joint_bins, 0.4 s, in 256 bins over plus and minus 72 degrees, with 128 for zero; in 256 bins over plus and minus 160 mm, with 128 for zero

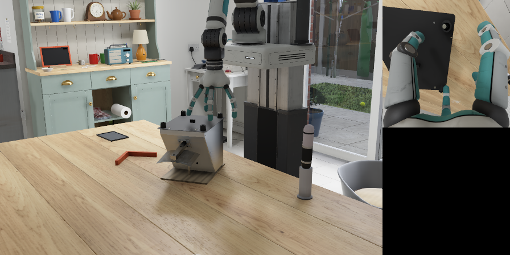R joints -32 28 128 1 24 -45, 396 215 231, -1 0 -100, 23 97 0, 135, tips 0 -77 150, 90 -29 144, 44 60 150, -44 60 150, -88 -29 146. Torso joints 835. Base. Camera 1339 1481 571, -54 -81 -24, -83 56 -2

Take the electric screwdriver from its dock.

128 128 128 128 128 128 255 128 125 127 128 128 128 130 131 127 126 131 127 128 128 128 128 128 128 128
